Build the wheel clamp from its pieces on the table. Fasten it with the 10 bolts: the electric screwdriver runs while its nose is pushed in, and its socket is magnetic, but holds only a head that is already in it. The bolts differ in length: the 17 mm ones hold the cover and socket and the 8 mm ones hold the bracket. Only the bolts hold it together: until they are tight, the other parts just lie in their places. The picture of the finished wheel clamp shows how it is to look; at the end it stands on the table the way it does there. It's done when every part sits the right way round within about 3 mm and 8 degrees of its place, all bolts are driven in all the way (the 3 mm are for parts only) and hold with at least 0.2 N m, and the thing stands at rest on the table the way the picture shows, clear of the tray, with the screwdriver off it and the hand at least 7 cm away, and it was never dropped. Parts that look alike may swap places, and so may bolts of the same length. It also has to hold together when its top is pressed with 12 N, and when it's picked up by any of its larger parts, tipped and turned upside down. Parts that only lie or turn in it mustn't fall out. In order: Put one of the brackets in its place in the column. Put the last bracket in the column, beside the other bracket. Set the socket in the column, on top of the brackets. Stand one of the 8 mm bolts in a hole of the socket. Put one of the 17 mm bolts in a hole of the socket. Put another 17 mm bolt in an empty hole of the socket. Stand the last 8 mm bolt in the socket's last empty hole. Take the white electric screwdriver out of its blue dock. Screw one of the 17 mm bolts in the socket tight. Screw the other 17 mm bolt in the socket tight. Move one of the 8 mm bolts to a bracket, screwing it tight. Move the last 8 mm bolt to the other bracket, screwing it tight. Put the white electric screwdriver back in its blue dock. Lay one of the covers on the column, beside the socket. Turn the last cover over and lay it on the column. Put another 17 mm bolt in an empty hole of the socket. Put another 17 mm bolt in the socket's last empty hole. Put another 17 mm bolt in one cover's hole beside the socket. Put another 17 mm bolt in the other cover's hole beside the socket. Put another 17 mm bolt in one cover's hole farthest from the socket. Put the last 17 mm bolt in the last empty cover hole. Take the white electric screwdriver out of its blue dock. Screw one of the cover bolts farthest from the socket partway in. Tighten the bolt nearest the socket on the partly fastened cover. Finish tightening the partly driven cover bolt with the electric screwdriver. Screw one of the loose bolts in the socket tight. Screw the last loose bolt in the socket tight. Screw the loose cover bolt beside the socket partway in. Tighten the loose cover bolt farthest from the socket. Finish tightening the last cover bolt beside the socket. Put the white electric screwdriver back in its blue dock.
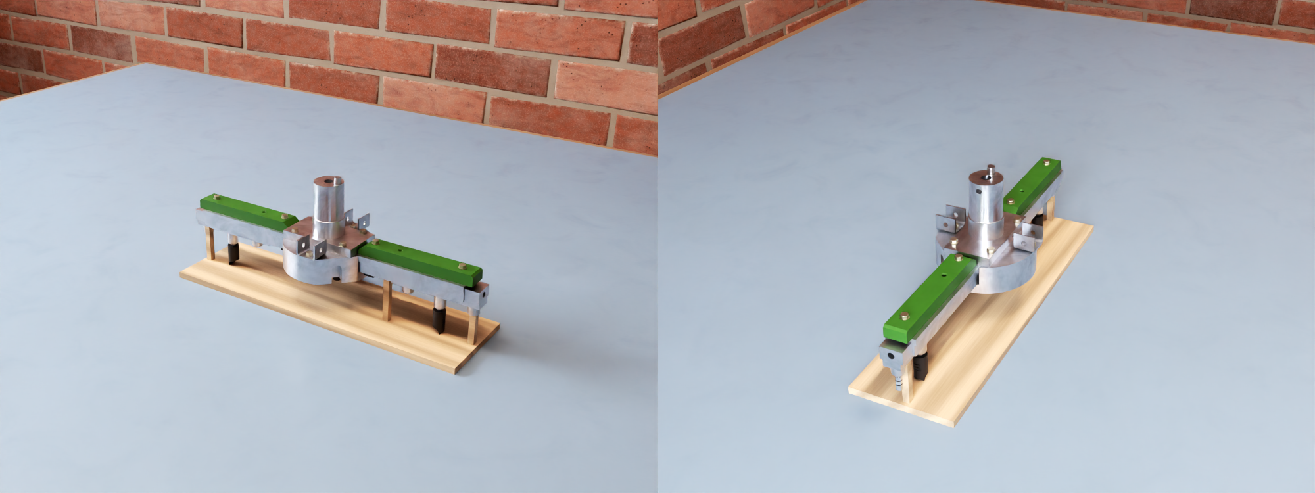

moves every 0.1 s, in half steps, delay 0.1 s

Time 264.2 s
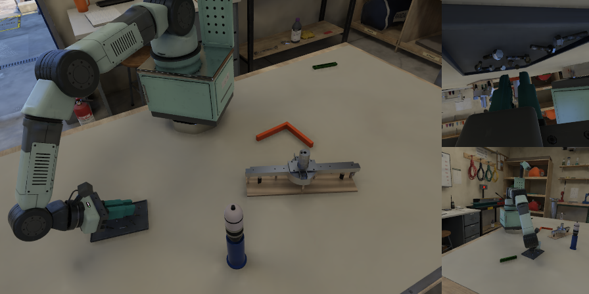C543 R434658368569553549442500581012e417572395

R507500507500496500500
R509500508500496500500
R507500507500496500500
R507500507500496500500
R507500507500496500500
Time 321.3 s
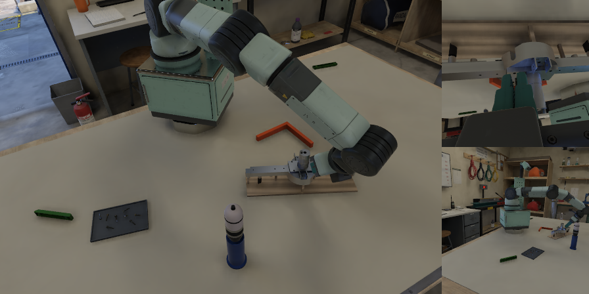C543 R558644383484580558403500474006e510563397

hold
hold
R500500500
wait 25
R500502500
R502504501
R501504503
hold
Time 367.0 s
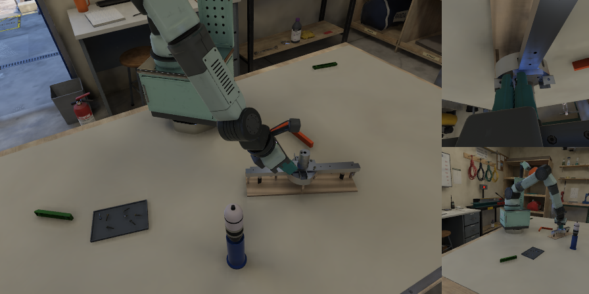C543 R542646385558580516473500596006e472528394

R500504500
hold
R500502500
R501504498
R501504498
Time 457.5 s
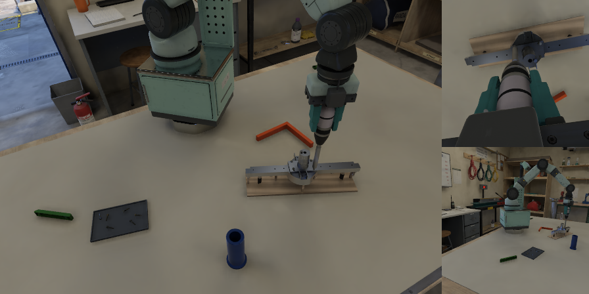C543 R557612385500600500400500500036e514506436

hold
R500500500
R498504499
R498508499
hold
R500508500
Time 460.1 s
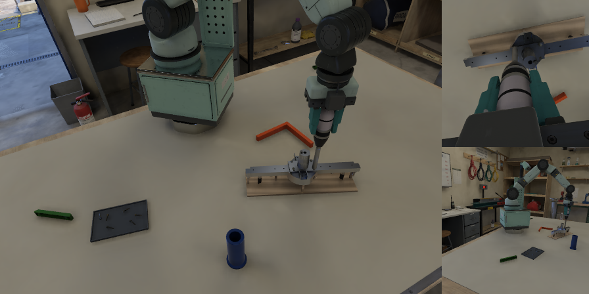C543 R557613385500600500400500500036e515506435

Re483500479
hold
hold
hold
R500508500
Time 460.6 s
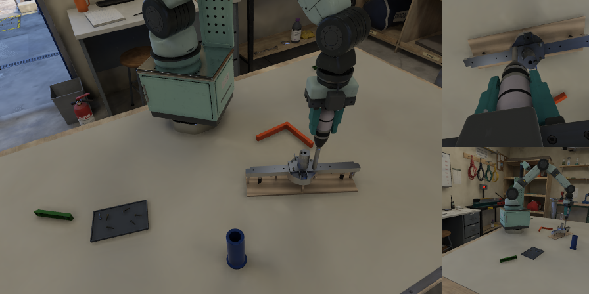C543 R557613385500600500400500500036e512506433

hold
R500508500
hold
R499508502
hold
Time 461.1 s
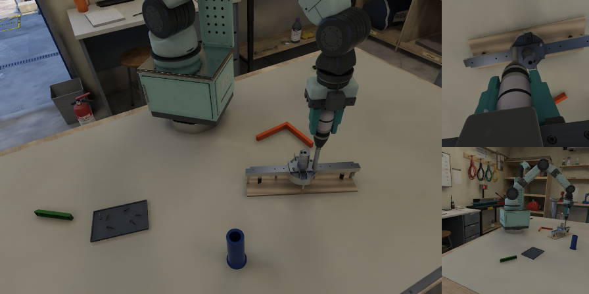C543 R557614385500600500400500500036e512506433

R500508500
hold
R500510500
hold
hold
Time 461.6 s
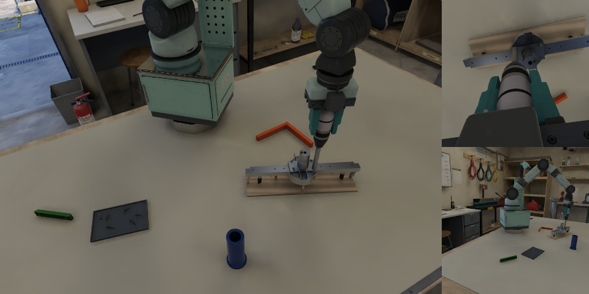C543 R557614385500600500400500500036e513506433

hold
R499506502
hold
hold
R500508500
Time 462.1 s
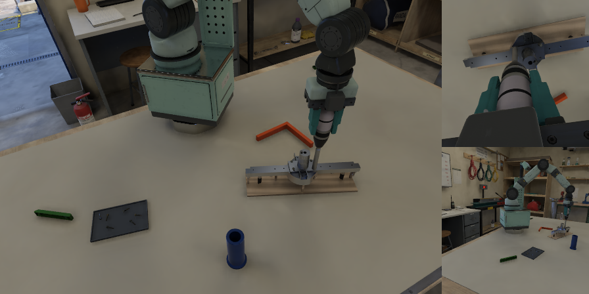C543 R557614385500600500400500500036e513506433

Re493504488
hold
hold
hold
hold
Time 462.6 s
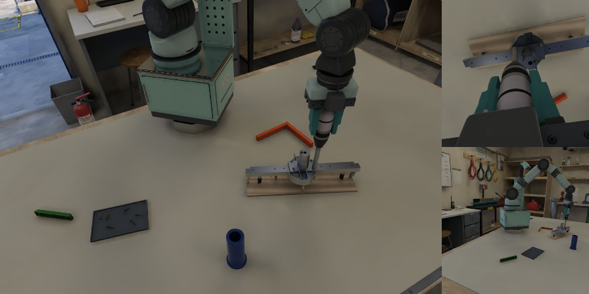C543 R557614385500600500400500500036e512506432

R500508500
hold
R500508500
hold
hold
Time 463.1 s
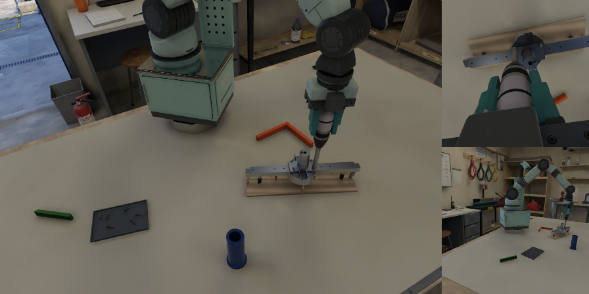C543 R557614385500600500400500500036e512506432

R499508502
hold
R500508500
hold
hold
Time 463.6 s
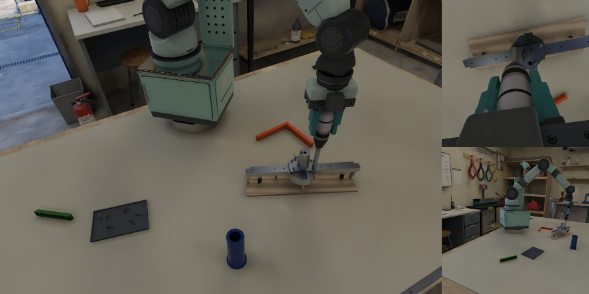C543 R557614385500600500400500500036e512506432

hold
R500510500
hold
hold
hold
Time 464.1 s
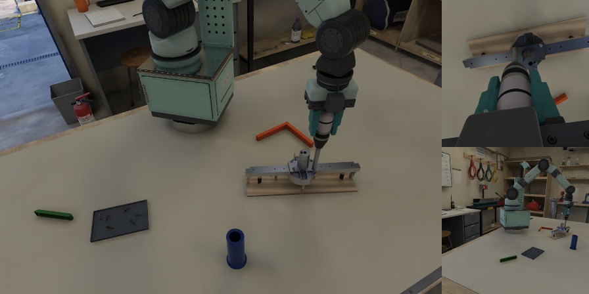C543 R557615385500600500400500500036e512507431

hold
hold
hold
hold
hold
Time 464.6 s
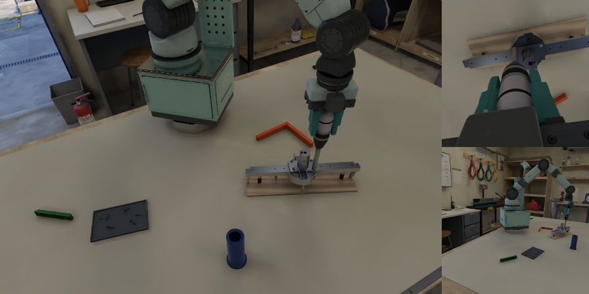C543 R557615385500600500400500500036e512507431

hold
hold
hold
hold
Re492502487
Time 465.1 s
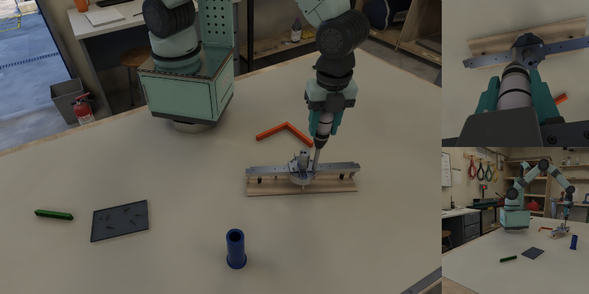C543 R557615385500600500400500500036e512507431

hold
R500508500
hold
hold
hold
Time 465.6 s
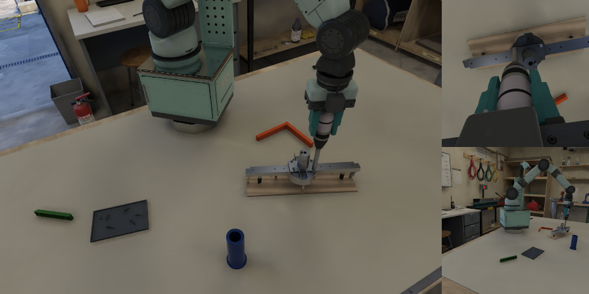C543 R557615385500600500400500500036e511507430

hold
hold
hold
hold
hold
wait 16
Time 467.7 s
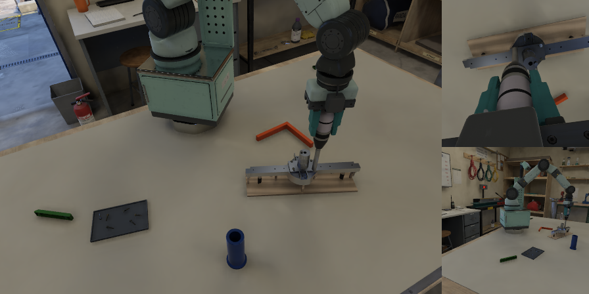C543 R557615385500600500400500500036e511507430

hold
hold
hold
hold
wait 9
R499504502
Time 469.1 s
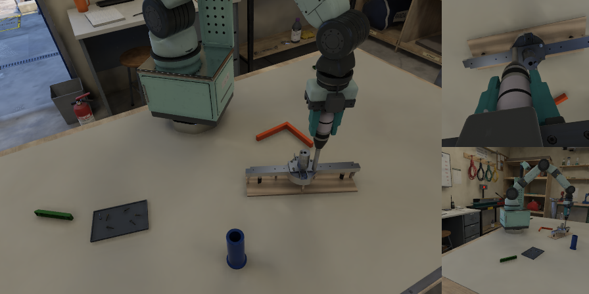C543 R557615385500600500400500500036e511507430

R499500502
R500494500
R500488500
R500486500
R500482500
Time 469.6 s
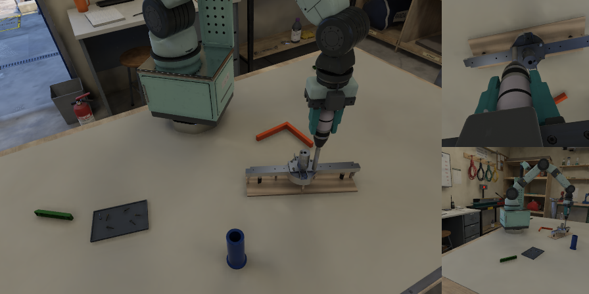C543 R557613385500600500400500500036e510506431

R500474500
R500462500
R500448500
R500436500
R493440500
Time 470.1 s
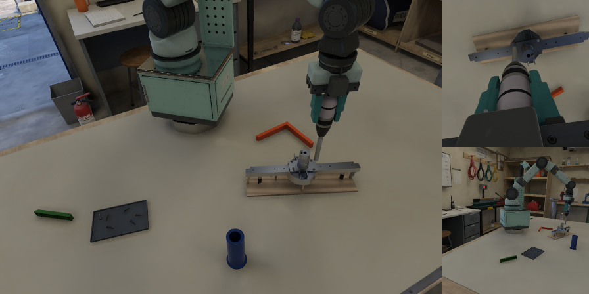C543 R557603385501600500400501500036e507502433

R486454500
R475476498
R466498497
R459522497
R457540495
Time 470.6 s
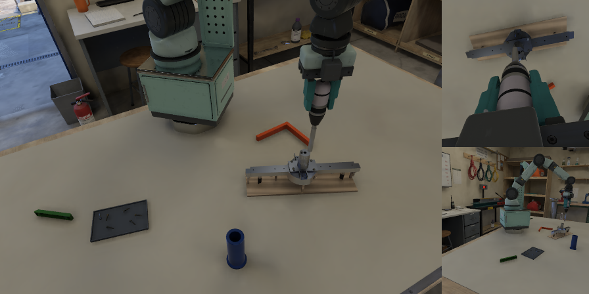C543 R551596385501600499400501500036e502497436

R465544495
R478536500
R488524499
R496514499
hold
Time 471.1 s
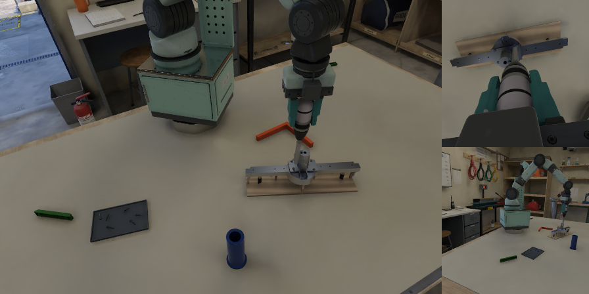C543 R544606384501600500400501500036e501498433

hold
R500498500
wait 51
R499502502
R498506503
R498508503
R498508503
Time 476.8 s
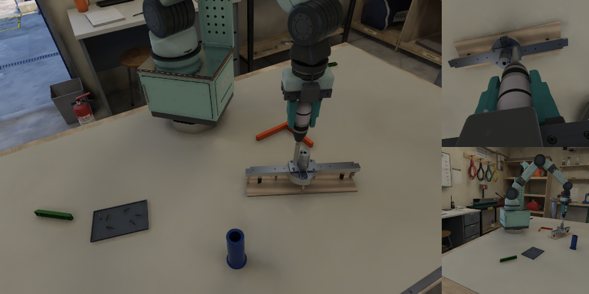C543 R544608384500600500400500500036e501499433

R498508503
R499508502
R500508500
R500506500
R500502500
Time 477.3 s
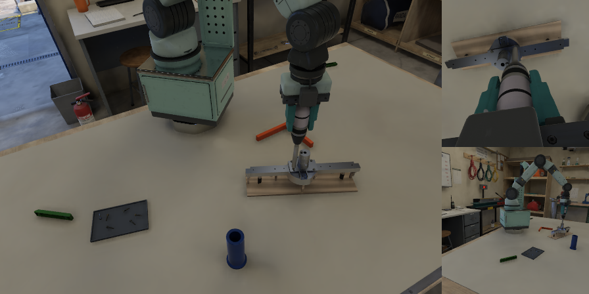C543 R543610385500600500400500500036e502500432

R500502500
hold
R500500500
R500502500
R498502499
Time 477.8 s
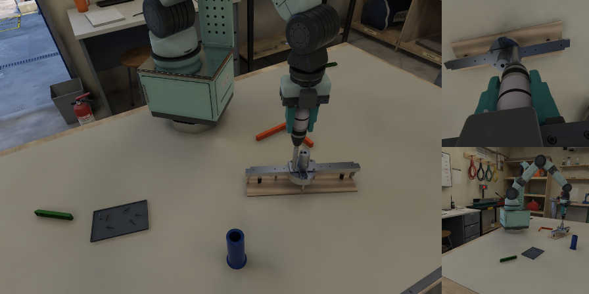C543 R543611385501600500400501500036e502500432

R500498500
R500498500
hold
hold
hold
